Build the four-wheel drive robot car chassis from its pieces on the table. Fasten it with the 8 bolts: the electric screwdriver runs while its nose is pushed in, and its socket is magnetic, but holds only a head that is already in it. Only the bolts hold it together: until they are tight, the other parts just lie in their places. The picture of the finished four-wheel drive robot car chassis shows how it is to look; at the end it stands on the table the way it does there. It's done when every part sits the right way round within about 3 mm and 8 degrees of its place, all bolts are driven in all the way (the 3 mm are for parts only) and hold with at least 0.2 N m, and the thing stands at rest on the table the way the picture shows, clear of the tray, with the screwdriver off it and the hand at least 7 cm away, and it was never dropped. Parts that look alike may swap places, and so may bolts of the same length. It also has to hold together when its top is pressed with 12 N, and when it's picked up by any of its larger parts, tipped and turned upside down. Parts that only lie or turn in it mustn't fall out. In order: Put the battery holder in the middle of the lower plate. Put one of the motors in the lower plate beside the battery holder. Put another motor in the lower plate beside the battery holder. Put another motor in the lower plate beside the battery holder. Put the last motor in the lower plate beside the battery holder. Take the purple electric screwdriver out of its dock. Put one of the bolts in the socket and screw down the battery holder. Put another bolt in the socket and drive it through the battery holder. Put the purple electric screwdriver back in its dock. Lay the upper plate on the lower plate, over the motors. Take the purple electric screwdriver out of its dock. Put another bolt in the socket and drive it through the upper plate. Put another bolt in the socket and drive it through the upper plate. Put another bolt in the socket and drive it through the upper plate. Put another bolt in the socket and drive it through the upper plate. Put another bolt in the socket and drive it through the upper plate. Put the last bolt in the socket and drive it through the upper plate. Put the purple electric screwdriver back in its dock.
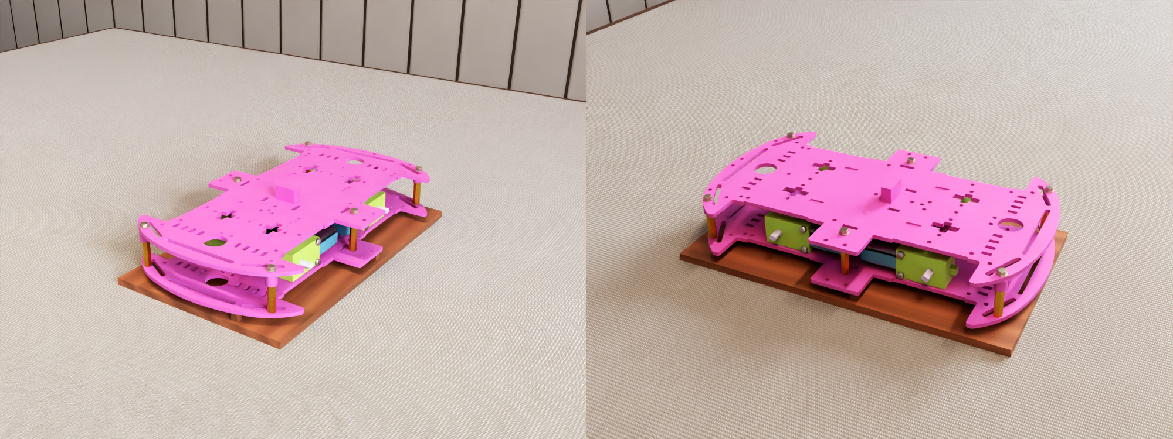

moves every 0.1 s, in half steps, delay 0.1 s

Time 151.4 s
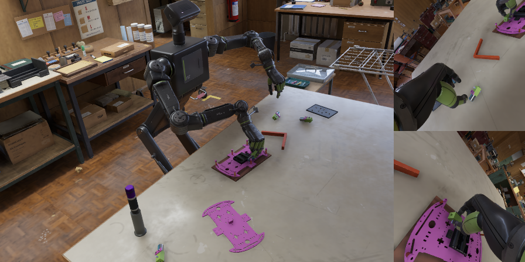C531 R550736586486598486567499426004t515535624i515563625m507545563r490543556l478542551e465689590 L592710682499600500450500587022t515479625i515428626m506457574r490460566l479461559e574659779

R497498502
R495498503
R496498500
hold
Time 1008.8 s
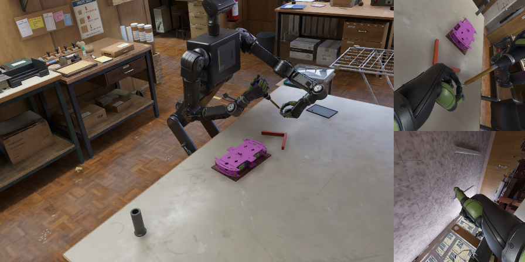C531 R569667652551438560555469422000t566595580i522542574m505540573r488538572l472541573e476728686 L594721655417528549534455583000t518460605i519446607m507456567r490459559l479460554e611688719

Lm500499503r500499503l500500502
Lm500500502l500500502
L500498500499498498500
R501498502 L508494497495492496500l500500501
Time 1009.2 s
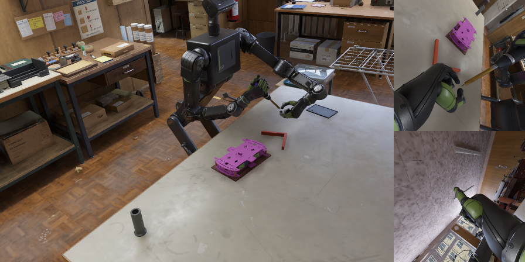C531 R569667652551438560555469422000t566595580i522542574m505540573r488538572l472541573e476728686 L594721655417528549533455583004t518467606i518439607m507457574r490460566l478460558e611688719

R499496503 L517490494493486493500l501501502
R495490503 L529480486492484491500
R488482496498500501500 L538468481490488488500
R477472479498502504500 L530454483483500480500
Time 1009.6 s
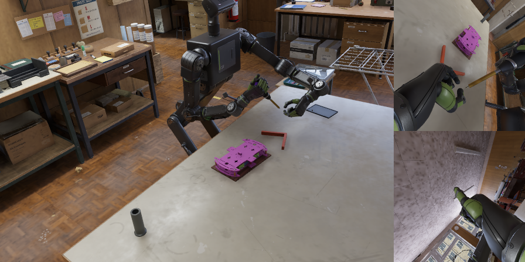C531 R569666652551438560555469422000t566595580i522542574m505540573r488538572l472541573e476728685 L598719653415534540524458587004t518467606i518439607m507457574r490460566l479461560e613688722

R470470460496502509500 L516442492474512474500
R474480433495504518500 L503430498466518472500e526472519
R482492412492504524500 L497426502462522470500
R484494404491506527500 L494430502461522468500
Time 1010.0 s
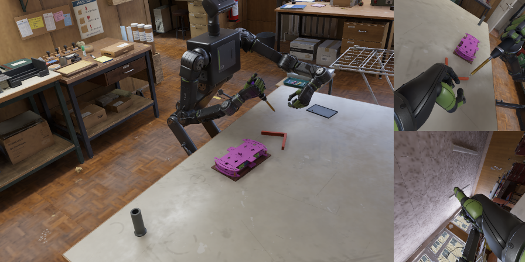C531 R564662640558446560556473422000t566595580i522542574m505540573r488538572l472541573e468728673 L603706650428559535524474593004t518467606i518439607m507457574r490460566l479461560e618682724

R483494402492508529500 L492440503461522465500
R484498404492506529500e440442391 L493458504461522465500
R485506405491506527500 L493480507461522465500
R488508406491506527500 L493506507462522463500
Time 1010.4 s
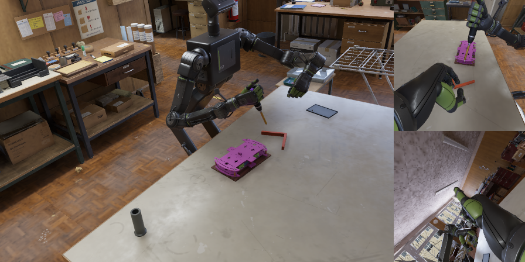C531 R561663618571464561558480421000t566595580i522542574m505540573r488538572l472541573e456718647 L603696650452584524536494593004t518467606i518439607m507457574r490460566l479461560e622679729

R489508408492506529500 L494526506462522463500
R485512410491508527500 L497546507470526464500
R483516409491508527500e475438445 L496560505479528463500
R484518415493506526500 L496556505487526468500
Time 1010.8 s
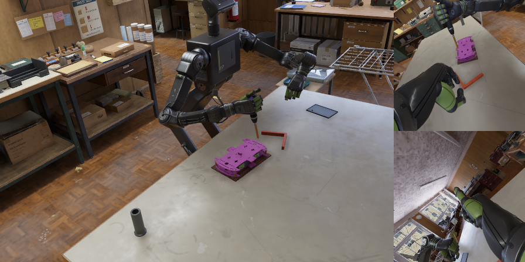C531 R558667597579482558557487419000t566595580i522542574m505540573r488538572l472541573e449705632 L603704650481598507553504585004t518467606i518439607m507457574r490460566l479461560e623683735

R489522427493504523500 L498544504491522475500
R493532452494504516500 L498530504492514484500
R498538478 L499518506492508491500
R501532497
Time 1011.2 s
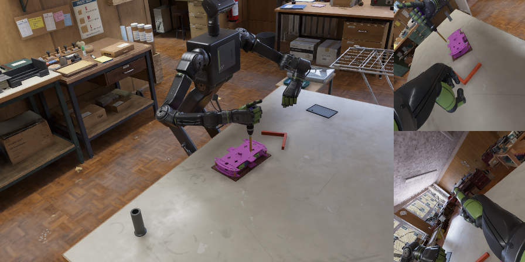C531 R556673583582495557556492418000t566595580i522542574m505540573r488538572l472541573e447697624 L603713650498600502564500577004t518467606i518439607m507457574r490460566l479461560e622686737

R500518504
R499508503499500503500 L499498503
hold
hold
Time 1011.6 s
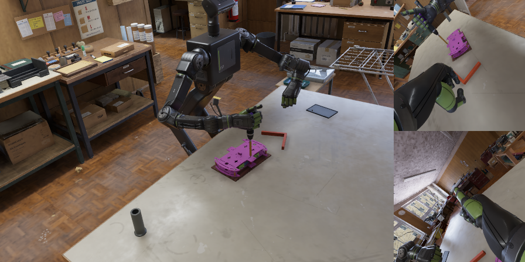C531 R556678582582496557556493418000t566595580i522542574m505540573r488538572l472541573e449700626 L603714650500600500565500576004t518467606i518439607m507457574r490460566l479461560e622687738

hold
L499498503
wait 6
R499496503498500501500
hold
hold
